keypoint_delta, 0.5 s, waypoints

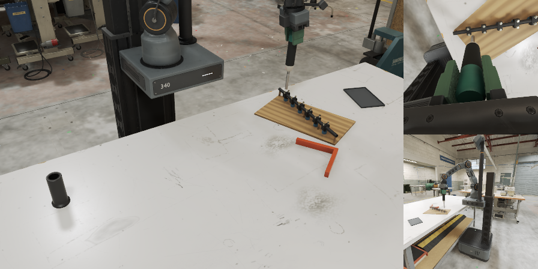R 314 471 1266, 15 99 7, 39 0 -92, 31. Base. Camera 732, 0 57 82, 100 1 0

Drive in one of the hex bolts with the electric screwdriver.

R510501504513500473489500529 B500500500
